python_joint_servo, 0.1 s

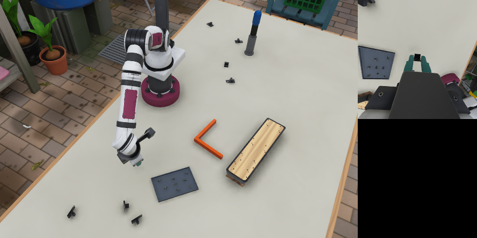R joints 69 49 82 -26 80 24, 131 -375 831, -16 29 -94, -88 38 27, 20. Camera 539 -804 1764, -31 55 -78, 87 49 1
arm.servo_j([1.206, 0.863, 1.429, -0.453, 1.405, 0.426])
arm.gripper.move(0.020)

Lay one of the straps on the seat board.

arm.servo_j([1.123, 0.820, 1.515, -0.580, 1.314, 0.870])
arm.gripper.move(0.017)
